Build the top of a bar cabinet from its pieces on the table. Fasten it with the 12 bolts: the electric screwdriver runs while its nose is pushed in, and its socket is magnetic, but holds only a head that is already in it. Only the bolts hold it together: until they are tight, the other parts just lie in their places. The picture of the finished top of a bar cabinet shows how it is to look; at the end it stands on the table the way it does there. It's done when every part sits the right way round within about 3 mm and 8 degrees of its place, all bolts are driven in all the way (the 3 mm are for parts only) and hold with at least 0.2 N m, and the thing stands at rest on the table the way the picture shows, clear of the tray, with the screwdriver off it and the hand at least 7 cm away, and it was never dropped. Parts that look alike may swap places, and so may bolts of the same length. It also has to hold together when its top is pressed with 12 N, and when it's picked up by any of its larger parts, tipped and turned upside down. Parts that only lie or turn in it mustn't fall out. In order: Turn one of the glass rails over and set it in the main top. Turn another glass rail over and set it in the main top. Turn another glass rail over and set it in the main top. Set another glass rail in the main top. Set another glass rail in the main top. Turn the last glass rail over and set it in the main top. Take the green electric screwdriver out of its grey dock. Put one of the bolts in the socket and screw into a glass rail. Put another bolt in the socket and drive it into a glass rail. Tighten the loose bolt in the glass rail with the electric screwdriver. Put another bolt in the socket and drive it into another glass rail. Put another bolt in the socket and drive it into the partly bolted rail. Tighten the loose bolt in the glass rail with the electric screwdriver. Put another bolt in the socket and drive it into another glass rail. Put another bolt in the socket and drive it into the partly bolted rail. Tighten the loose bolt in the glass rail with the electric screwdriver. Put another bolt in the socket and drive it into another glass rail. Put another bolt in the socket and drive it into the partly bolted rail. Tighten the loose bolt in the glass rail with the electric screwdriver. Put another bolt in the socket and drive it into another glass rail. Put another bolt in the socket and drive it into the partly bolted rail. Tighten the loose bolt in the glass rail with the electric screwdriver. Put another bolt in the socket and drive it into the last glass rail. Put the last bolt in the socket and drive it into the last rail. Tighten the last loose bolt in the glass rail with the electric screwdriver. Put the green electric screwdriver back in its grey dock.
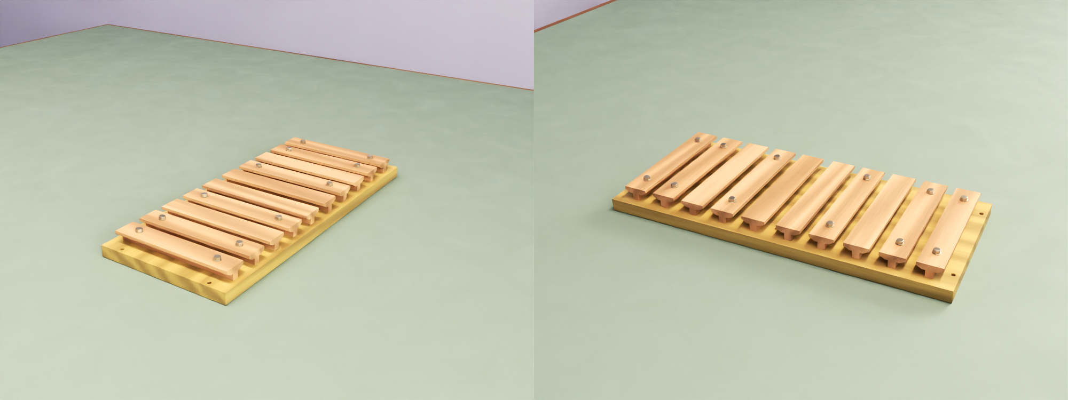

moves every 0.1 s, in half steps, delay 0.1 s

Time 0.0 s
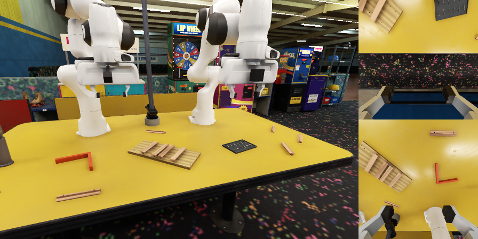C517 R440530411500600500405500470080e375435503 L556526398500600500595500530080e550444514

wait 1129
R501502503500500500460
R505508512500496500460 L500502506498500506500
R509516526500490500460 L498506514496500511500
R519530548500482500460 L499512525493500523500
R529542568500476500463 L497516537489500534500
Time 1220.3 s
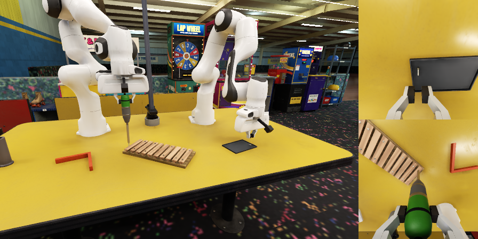C517 R444541437500600501405500469036e363436505 L593589459500600500410500456011e574446521

hold
hold
hold
hold
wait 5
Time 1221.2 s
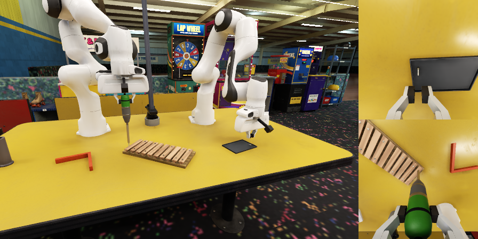C517 R444541437500600501405500469036e363436505 L593589459500600500410500456011e574446521

hold
hold
hold
hold
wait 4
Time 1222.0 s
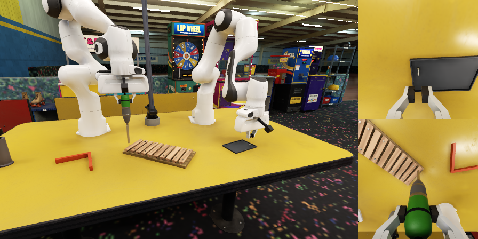C517 R444541437500600501405500469036e363436505 L593589459500600500410500456011e574446521

hold
hold
hold
hold
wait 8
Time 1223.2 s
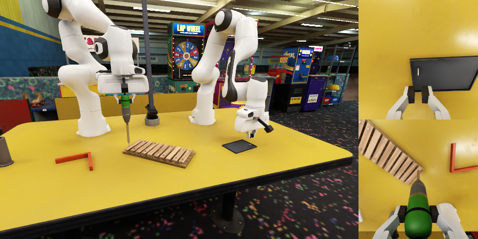C517 R444541437500600501405500469036e363436505 L593589459500600500410500456011e574446521

hold
hold
hold
hold
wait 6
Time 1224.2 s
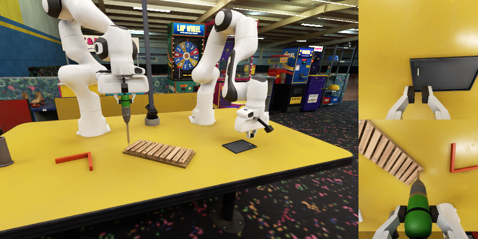C517 R444541437500600501405500469036e363436505 L593589459500600500410500456011e574446521

hold
hold
hold
hold
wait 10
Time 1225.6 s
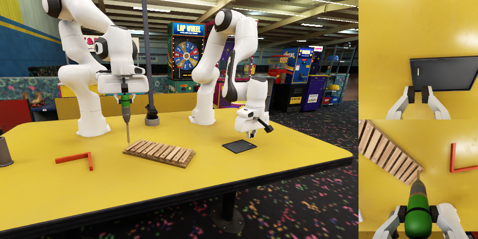C517 R444541437500600501405500469036e363436505 L593589459500600500410500456011e574446521

hold
hold
hold
hold
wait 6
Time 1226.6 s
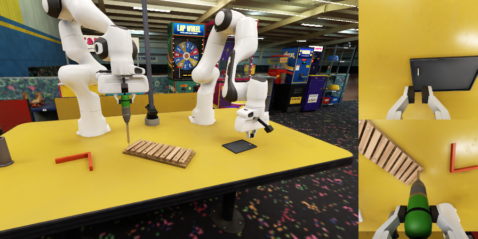C517 R444541437500600501405500469036e363436505 L593589459500600500410500456011e574446521

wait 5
R497500501
R495502503
R494506505
R497508503
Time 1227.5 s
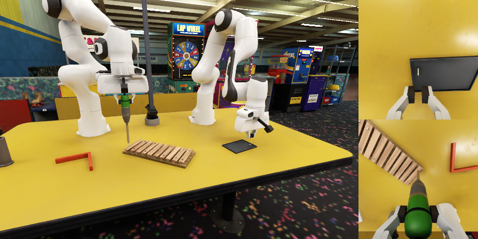C517 R443542437500600501405500469036e362436505 L593589459500600500410500456011e574446521

R499508502
hold
hold
hold
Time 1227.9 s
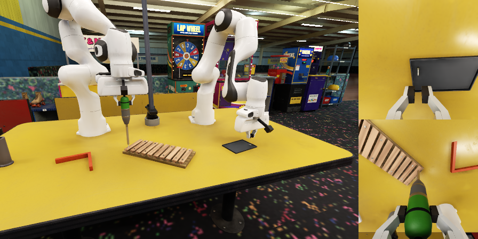C517 R443543437500600501405500470036e363436505 L593589459500600500410500456011e574446521

hold
hold
hold
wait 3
R500500500
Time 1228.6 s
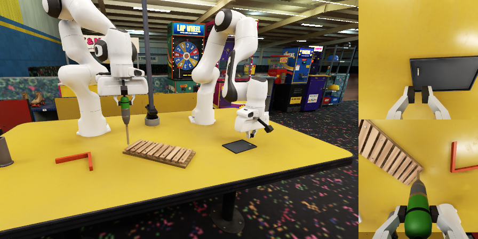C517 R443543437500600501405500469036e363436505 L593589459500600500410500456011e574446521

R500504500
R502508501
R504508501
R504506501
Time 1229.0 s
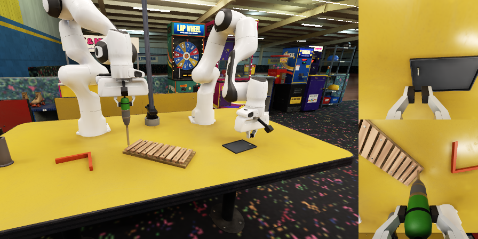C517 R443545437500600501405500470036e364435504 L593589459500600500410500456011e574446521

R502504501
R502502501
R500502500
hold
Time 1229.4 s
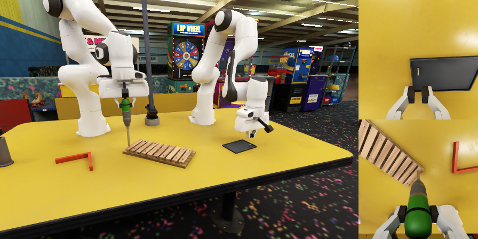C517 R444546438500600501405500469036e365435503 L593589459500600500410500456011e574446521

R500500500
hold
hold
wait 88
L501506498501500496500
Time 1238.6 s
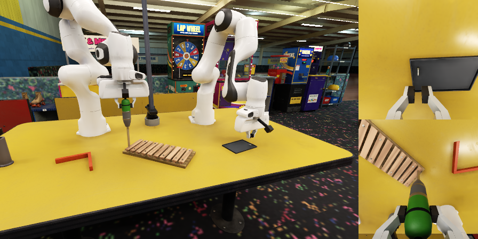C517 R444546438499600501405500469036e365435503 L593589459500600500410500456011e574446521

L499514496504500493500
L500526492506500487500
L503536490507500483500
L504538493506500487500
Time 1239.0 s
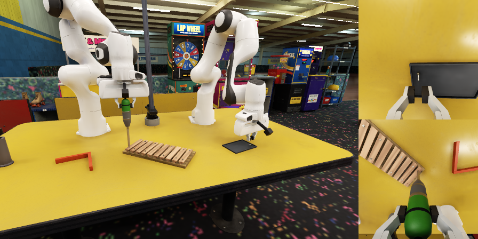C517 R444546438499600501405500469036e365435503 L593594457508600504411509456011e573449515

L503528499
L502518501501500498500
L500510500
hold
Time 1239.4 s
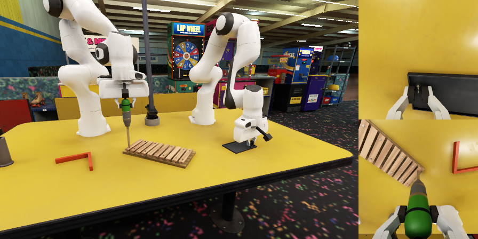C517 R444546437500600501405500470036e365435503 L593598457511599506411512456011e574452511

L501502498
hold
hold
L500502500
hold
L500502500500500500496
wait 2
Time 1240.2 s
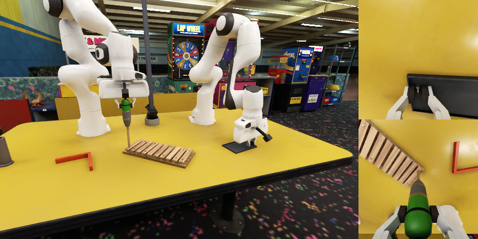C517 R444546438499600501405500469036e365435503 L593598457511599505411512456011e574452510

hold
L498502499499500502497
L496500499496500507500
L494500498494500513500
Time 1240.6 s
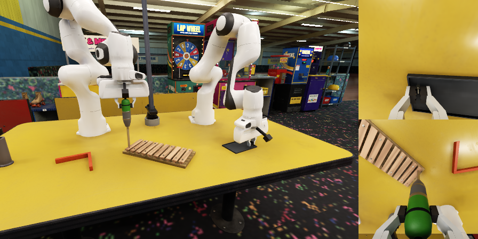C517 R444546438499600501405500469036e365435503 L593598457510599505411511456006e575452511

L492500498493500517506
L493500496493500515500
L498500499496500507500
hold
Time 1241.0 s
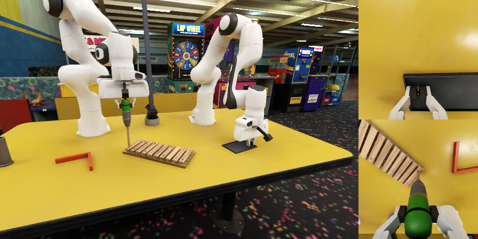C517 R444546438500600501405500470036e365435503 L592598456500600500410501456006e580453514

L500500500
hold
hold
hold
L500500500
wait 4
L500500500500500500514
L500500500500500500504
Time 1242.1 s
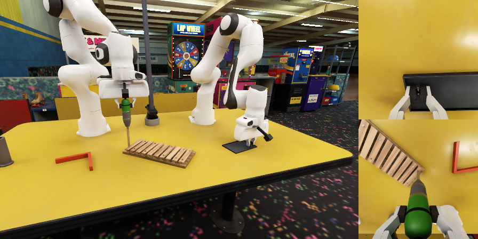C517 R444546438499600501405500469036e365435503 L592598456500600500410500456006e580453514

hold
L499500504
L499500510
L495500511
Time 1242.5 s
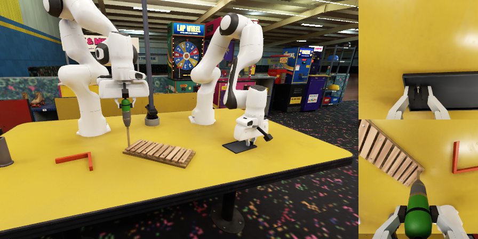C517 R444546438499600501405500469036e365435503 L592598457500600500410500456010e580453514

L495502509
L496502505
hold
hold
